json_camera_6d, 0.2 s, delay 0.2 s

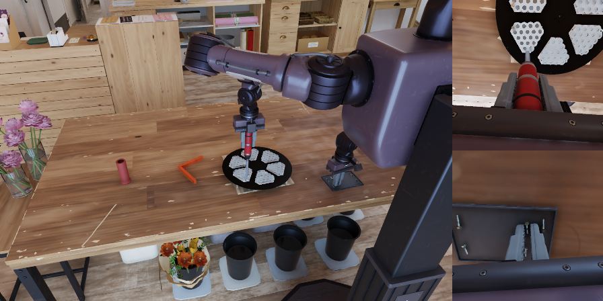R 467 134 1312, 1 81 58, -92 24 -32, 8. L 85 -26 1201, 1 82 58, 98 -12 15, 29. Base. Camera 1644, -1 -82 -58
{"right": {"position": [0.467, 0.134, 1.312], "rotation": [0.396, 0.530, -0.750, -0.918, 0.236, -0.318], "gripper": 0.008}, "left": {"position": [0.085, -0.026, 1.201], "rotation": [-0.196, -0.562, 0.804, 0.981, -0.122, 0.153], "gripper": 0.029}, "base": [0.000, 0.000, 0.000]}

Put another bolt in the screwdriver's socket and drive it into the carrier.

{"right": {"position": [0.467, 0.134, 1.312], "rotation": [0.396, 0.529, -0.751, -0.918, 0.236, -0.318], "gripper": 0.000}, "left": {"position": [0.085, -0.027, 1.200], "rotation": [-0.196, -0.563, 0.803, 0.981, -0.122, 0.154], "gripper": 0.000}, "base": [0.000, 0.000, 0.000]}
